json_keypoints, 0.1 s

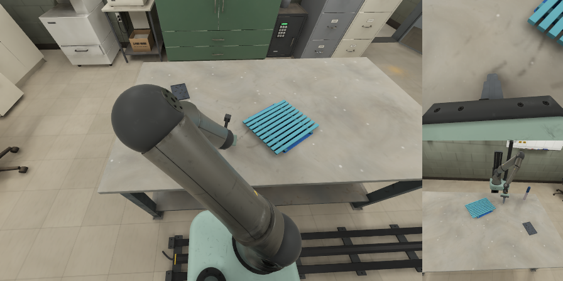R 470 80 17, 57 -9 -82, -16 -99 0, 0. Base. Camera 5 149 670, 57 -1 -82, -2 -100 0
{"arm": {"points": [401.9, 91.1, 115.3, 471.8, 89.7, 17.3, 468.5, 70.0, 17.2]}, "base": [0.0, 0.0, 0.000]}

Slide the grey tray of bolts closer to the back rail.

{"arm": {"points": [404.8, 92.0, 129.8, 473.0, 101.5, 29.4, 466.2, 61.1, 29.4]}}
